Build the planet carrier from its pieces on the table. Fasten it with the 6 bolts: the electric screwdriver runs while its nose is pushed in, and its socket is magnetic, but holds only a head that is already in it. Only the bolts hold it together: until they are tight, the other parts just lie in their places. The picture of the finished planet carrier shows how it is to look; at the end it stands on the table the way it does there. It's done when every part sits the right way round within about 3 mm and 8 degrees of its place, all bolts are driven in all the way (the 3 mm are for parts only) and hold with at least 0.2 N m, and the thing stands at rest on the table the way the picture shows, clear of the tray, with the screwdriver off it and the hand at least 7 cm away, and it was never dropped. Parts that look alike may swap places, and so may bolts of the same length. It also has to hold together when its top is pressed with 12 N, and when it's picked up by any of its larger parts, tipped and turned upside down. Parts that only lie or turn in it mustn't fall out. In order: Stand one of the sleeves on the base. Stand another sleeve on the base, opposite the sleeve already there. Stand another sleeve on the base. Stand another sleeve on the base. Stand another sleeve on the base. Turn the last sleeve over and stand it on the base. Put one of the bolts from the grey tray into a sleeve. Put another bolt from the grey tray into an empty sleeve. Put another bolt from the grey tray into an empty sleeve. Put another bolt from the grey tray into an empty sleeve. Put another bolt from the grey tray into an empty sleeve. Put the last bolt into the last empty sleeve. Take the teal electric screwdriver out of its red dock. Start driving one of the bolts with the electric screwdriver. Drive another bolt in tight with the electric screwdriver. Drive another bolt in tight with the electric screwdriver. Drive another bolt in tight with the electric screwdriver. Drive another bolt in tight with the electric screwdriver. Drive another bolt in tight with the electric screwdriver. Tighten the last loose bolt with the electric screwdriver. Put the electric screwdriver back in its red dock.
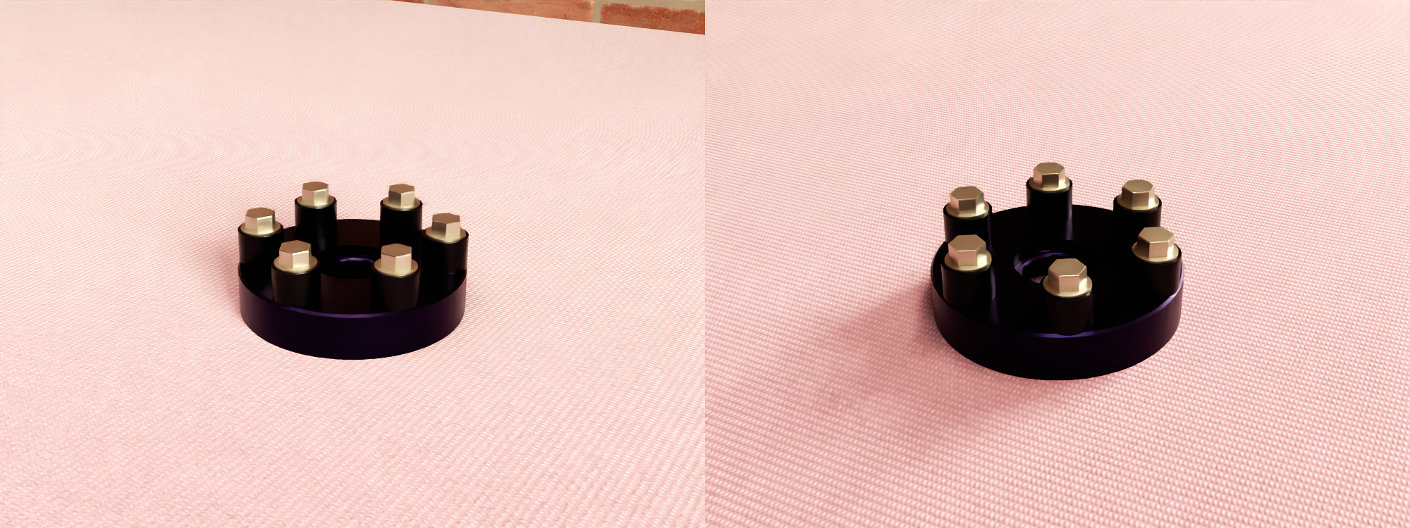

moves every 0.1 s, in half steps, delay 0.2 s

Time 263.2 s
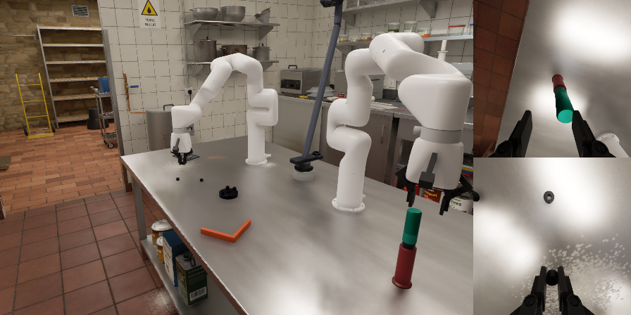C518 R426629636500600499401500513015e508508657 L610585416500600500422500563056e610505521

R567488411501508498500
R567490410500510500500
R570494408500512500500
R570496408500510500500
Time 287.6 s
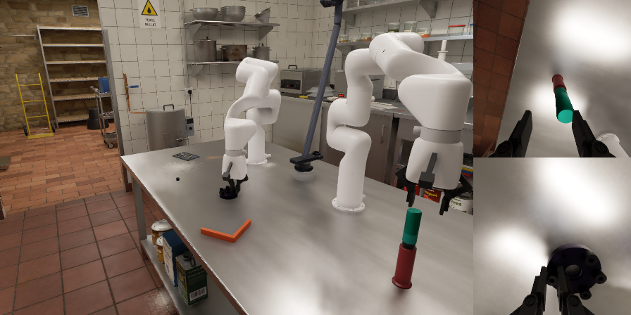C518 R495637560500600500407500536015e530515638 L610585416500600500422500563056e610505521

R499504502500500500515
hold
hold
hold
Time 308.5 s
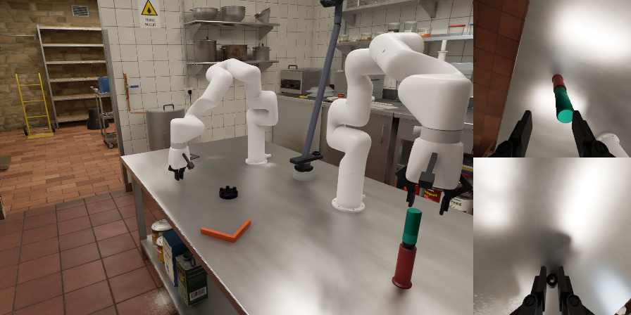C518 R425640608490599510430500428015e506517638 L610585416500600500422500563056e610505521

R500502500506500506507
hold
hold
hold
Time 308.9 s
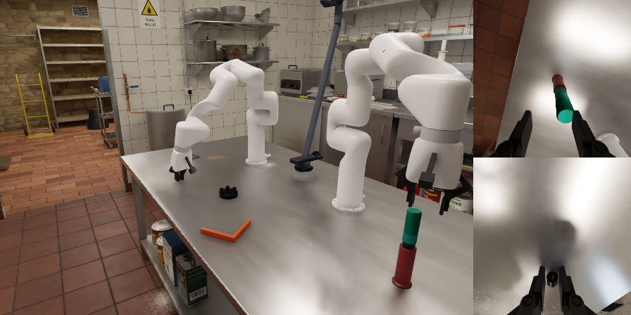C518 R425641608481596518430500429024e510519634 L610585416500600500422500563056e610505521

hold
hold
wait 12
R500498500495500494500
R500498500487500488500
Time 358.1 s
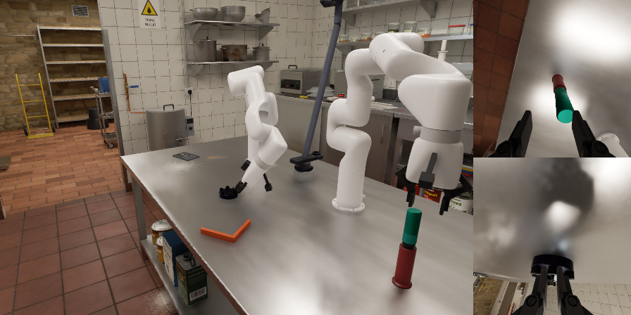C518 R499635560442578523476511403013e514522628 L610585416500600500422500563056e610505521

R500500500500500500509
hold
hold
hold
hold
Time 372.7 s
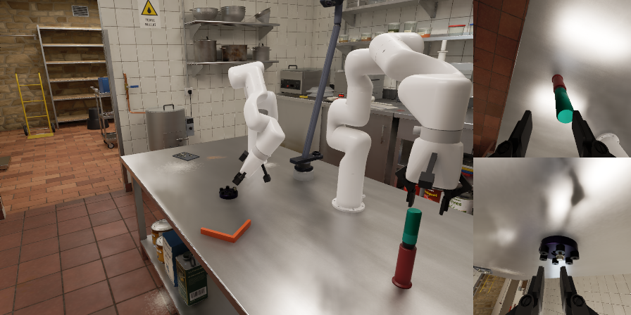C518 R497626564444579523475511404022e515517635 L610585416500600500422500563056e609505521

R452490596495516475500
R451492598492520470500
R454494597492522470500
R451494598492522470500
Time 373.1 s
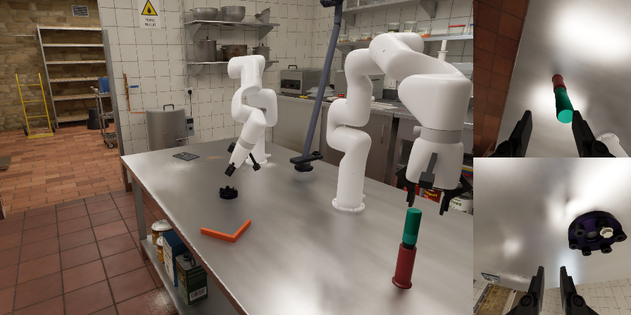C518 R487623584461589525467511406022e518507656 L610585416500600500422500563056e609505521

R451496598492522470500
R450498598492524470500
R452502596492524470500
R451502598492524472500
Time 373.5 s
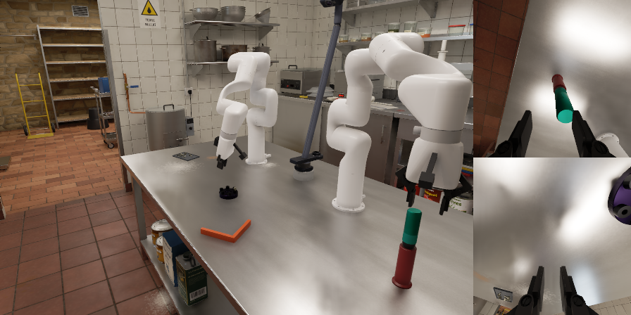C518 R477622605484596524455514412022e524504670 L610585416500600500422500563056e609505521

R451500598490524472500
R453498594489524474500
R452498596487526475500
R455500593485524479500
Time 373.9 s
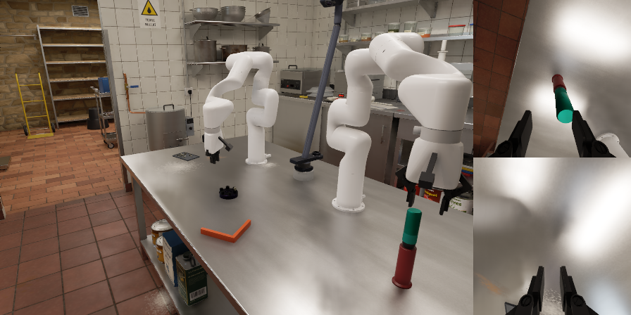C518 R468622622504598519445518418022e526504675 L610585416500600500422500563056e609505521

R451502598483526480500
R454502597483524480500
R452502596481524482500
R451500592477524485500
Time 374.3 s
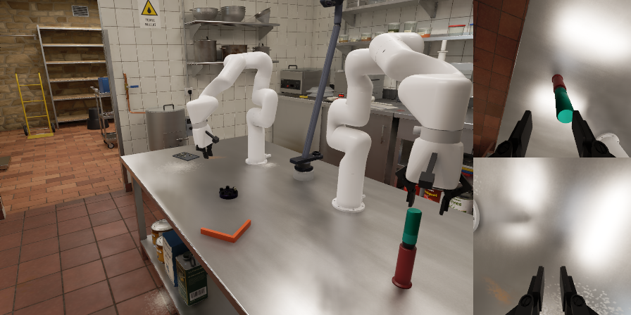C518 R458622642522597506434519427022e525504677 L610585416500600500422500563056e610505521

R453500594477524487500
R450498596477524487500
R452500596477522487500
R451500594474522488500
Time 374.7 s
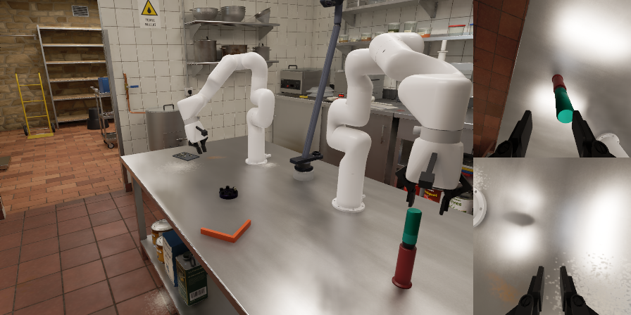C518 R448622662532593485424516437022e517504677 L610585416500600500422500563056e610505521

R448502597472522487500
R448504595472522487500
R451512594474520488500
R451518594478518489500
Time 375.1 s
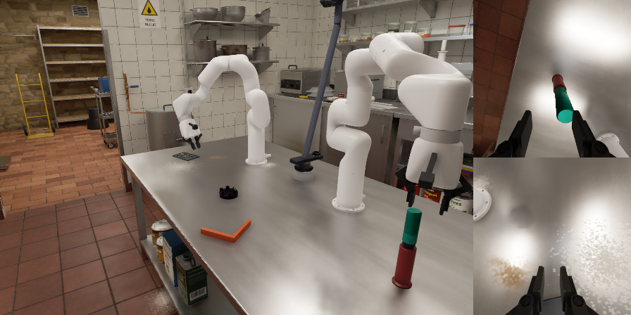C518 R437622682537585463416513447022e500508676 L610585416500600500422500563056e609505521

R453526586480514490500e399572536
R460532571483510493500
R472538552487508494500
R483540535
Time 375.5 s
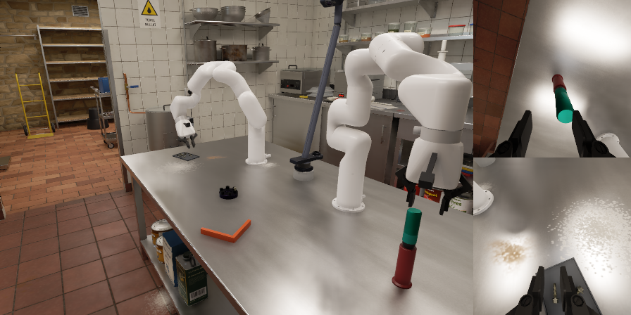C518 R427626700538576447412512455022e479520681 L610585416500600500422500563056e609505521

R491536516496502499500
R497526503
hold
R499504498
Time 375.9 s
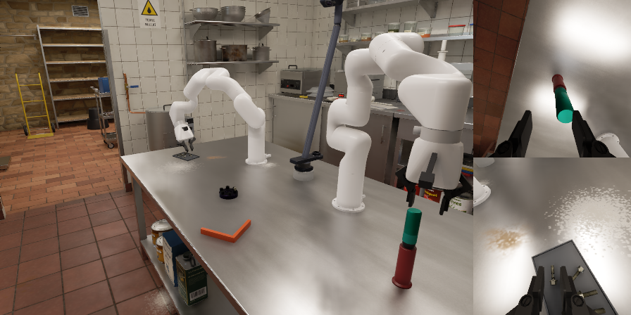C518 R423634707538572442411512457022e469530687 L610585416500600500422500563056e609505521

hold
hold
hold
hold
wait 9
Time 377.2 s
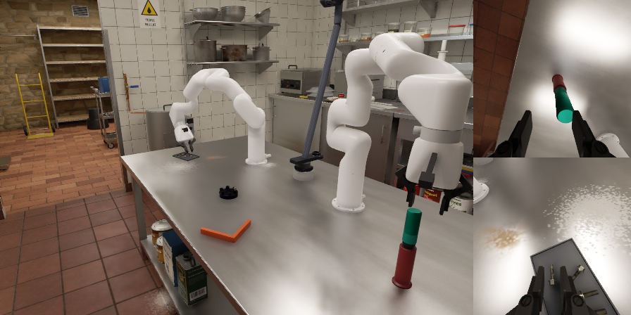C518 R423635706538572442411512457022e468531687 L610585416500600500422500563056e610505521

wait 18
R500506500
R502510501
R500514500
R498512499
R500512500
R502510501
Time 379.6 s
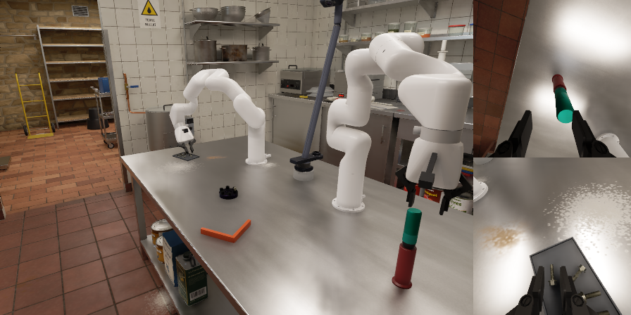C518 R423636707538572442411512457022e468532688 L610585416500600500422500563056e610505521

R502508501
R500504500
hold
R499500502500500500478
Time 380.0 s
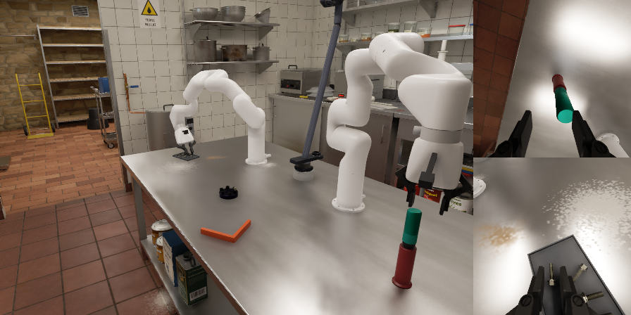C518 R423639706538572442411512457022e467533688 L610585416500600500422500563056e610505521

R500500500
hold
hold
hold
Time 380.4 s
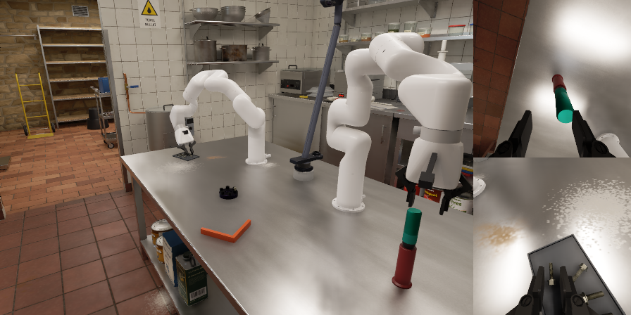C518 R423639707538572442411512457020e467533688 L610585416500600500422500563056e610505521

hold
hold
hold
hold
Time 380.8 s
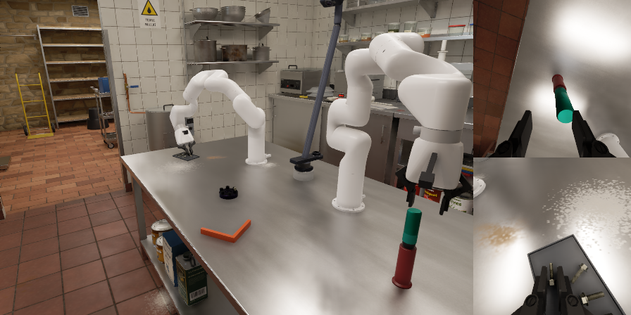C518 R423639707538572442411512457013e467533688 L610585416500600500422500563056e610505521

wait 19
R500496500
R499482502
R500466500501502498500
R502450494504508495500
R508446481507514490500
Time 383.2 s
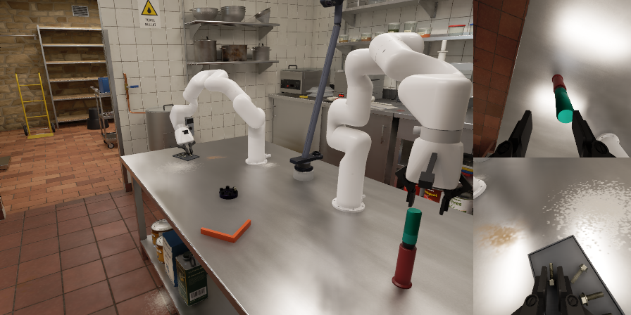C518 R423636707538572442411512457013e468531688 L610585416500600500422500563056e610505521

R514448469511522485500
R518462460513526479500e531466468
R521472450513528477500
R523476446515528477500
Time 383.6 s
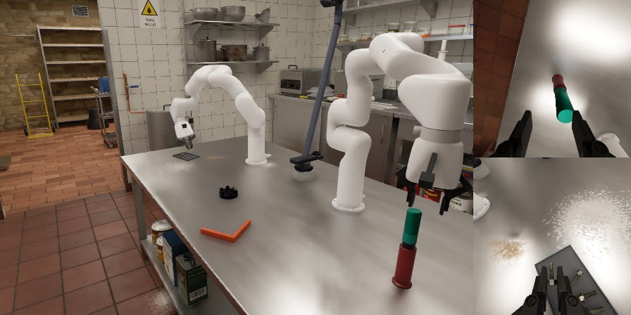C518 R425627703536573442408520467013e473525685 L610585416500600500422500563056e610505521

R526480447515530479500
R526484447515530479500
R526488443513530479500
R526492443513528479500
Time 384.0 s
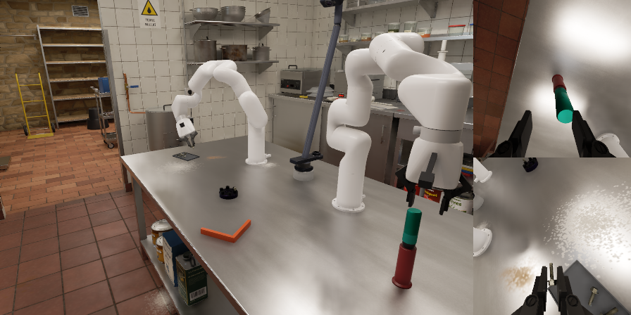C518 R430622693535573442408537490013e481518679 L610585416500600500422500563056e610505521

R527492445515530479500
R525490445515530479500
R525492445515530479500
R526496443513530479500
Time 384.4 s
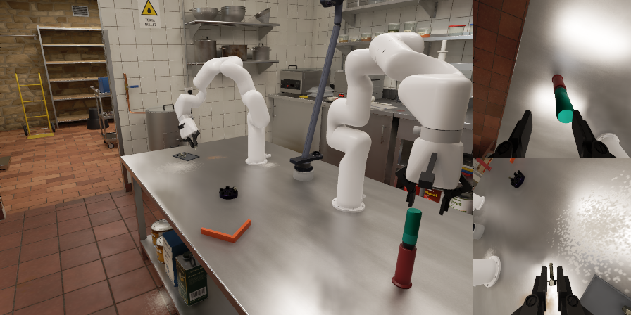C518 R435620681534574442415550514013e490512676 L610585416500600500422500563056e610505521

R523498444513530479500
R523498444513530479500
R526496441513530479500
R528496442513530479500
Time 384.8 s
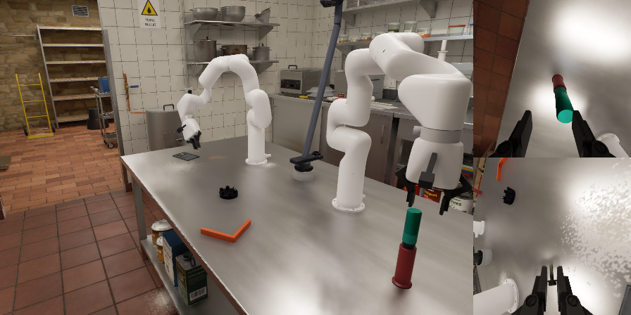C518 R441619669533575442429560537013e500508675 L610585416500600500422500563056e610505521

R526496443512530481500
R524498442513530479500
R523498446515530479500
R526500443513530479500
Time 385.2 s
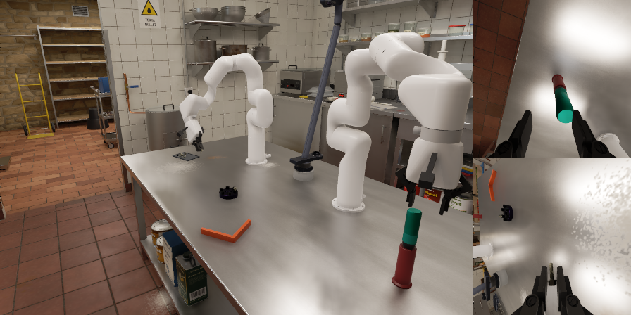C518 R446618657532575442449565557013e509506677 L610585416500600500422500563056e610505521

R527500445512532481500
R528502444513532479500
R528500444512532481500
R531502440513530479500
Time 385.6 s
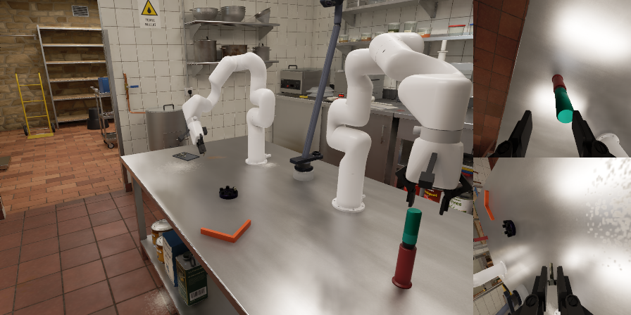C518 R452618646530576443474564572013e516504679 L610585416500600500422500563056e610505521

R528502442511532478500
R528502444510532480500
R525500445510532480500
R523498444512530481500
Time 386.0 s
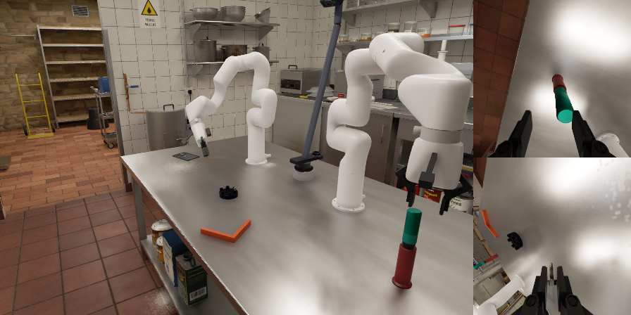C518 R457619634529577443500559581013e522504680 L610585416500600500422500563056e610505521

R524500447510532480500
R527502445510532480500
R525500445510532480500
R526498443511532478500
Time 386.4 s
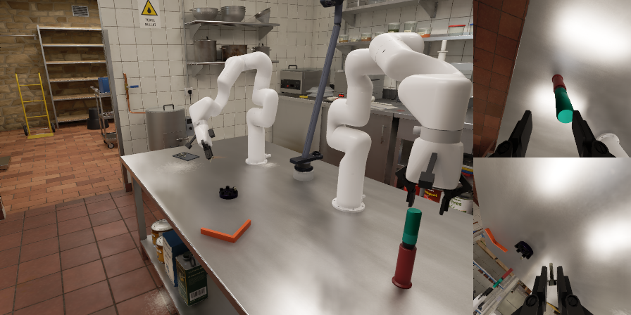C518 R463619622527578443527550582013e525504681 L610585416500600500422500563056e610505521

R525500445511532478500
R525500445510532480500
R526502443510532480500
R526502443510532480500
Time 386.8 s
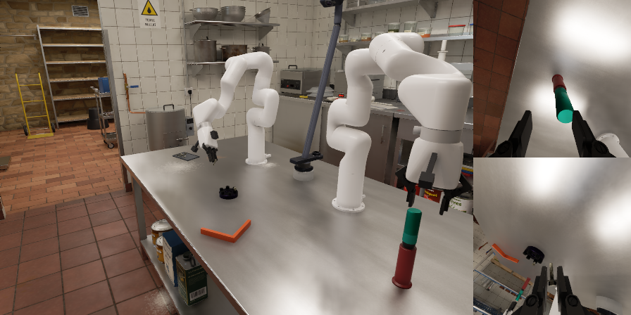C518 R468619611526578443553537576013e526504680 L610585416500600500422500563056e610505521

R526504443510530480500
R526504443510532480500
R527508445510532480500
R527506445508532480500
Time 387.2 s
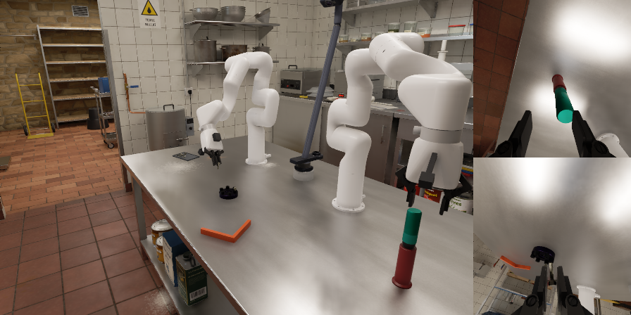C518 R474619599525579444574522564013e525504678 L610585416500600500422500563056e610505521

R525508445508532480500
R526510443508532480500
R525516445510532482500
R523522451507528483500
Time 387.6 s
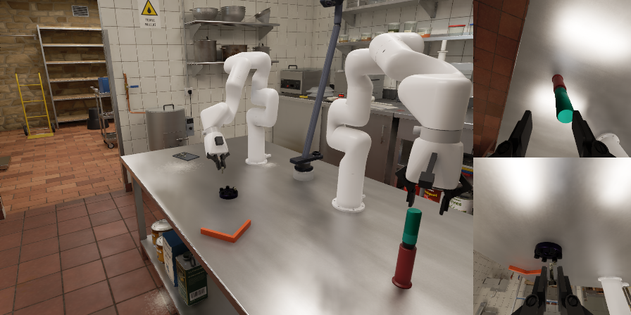C518 R480621585524579444590504543013e522504671 L610585416500600500422500563056e610505521

R517530465505518491500
R510534480501508496500
R505530489501502498500
R501522498
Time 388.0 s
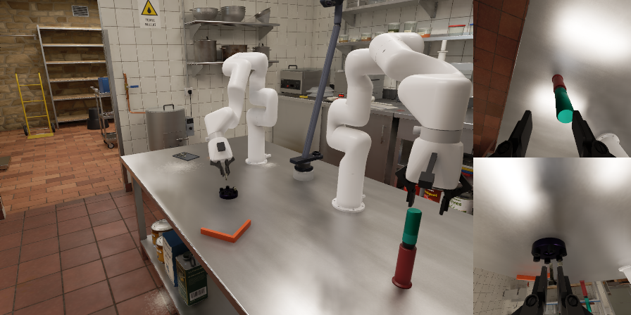C518 R484625577522580444596493528013e519505665 L610585416500600500422500563056e610505521

R498510501
hold
hold
hold
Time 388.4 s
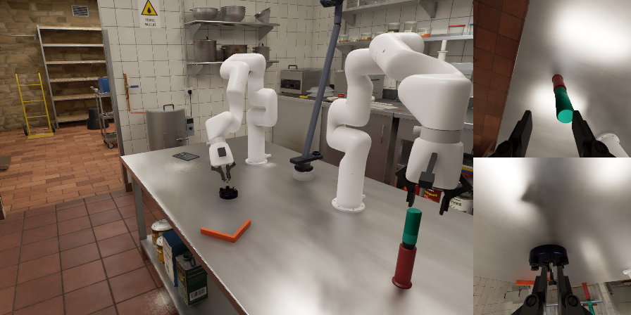C518 R485630576523580444596492527013e516506661 L610585416500600500422500563056e610505521

R500500500500502500500
hold
hold
hold
hold
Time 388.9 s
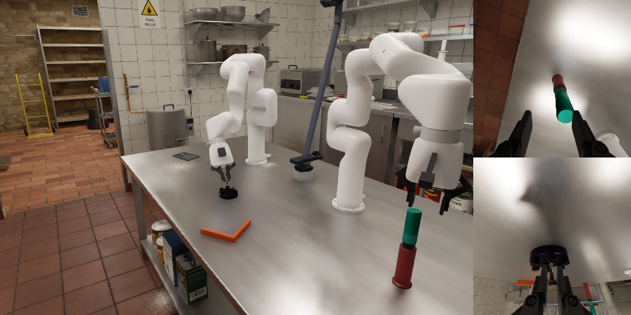C518 R485630576522580444596492527013e516506661 L610585416500600500422500563056e610505521

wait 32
R502502501
R502504501
R502506501
R502504501
R502504499
R502504499
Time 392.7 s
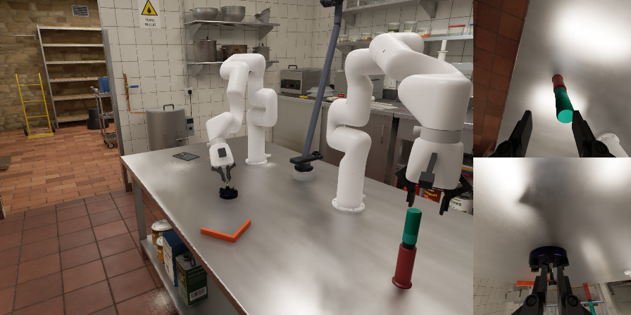C518 R485631576522580444596492527013e515506660 L610585416500600500422500563056e610505521

R502506501
hold
R500502500
hold
